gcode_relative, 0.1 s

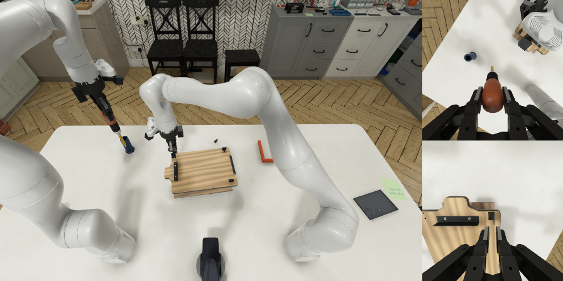R 426 157 909, 1 -3 -100, 99 13 0, 12. L 422 362 1120, -1 0 -100, -74 -67 1, 34. Camera -84 -1 1581, 63 -1 -77, -1 -100 0

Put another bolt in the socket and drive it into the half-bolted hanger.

T1 G91 G1 X-1.5 Y-15.7 Z0.3 A-0.1 B0.0 C-0.5 S12.0
T2 G91 G1 X-1.1 Y-21.0 Z-2.9 A0.0 B0.0 C0.0 S0.3
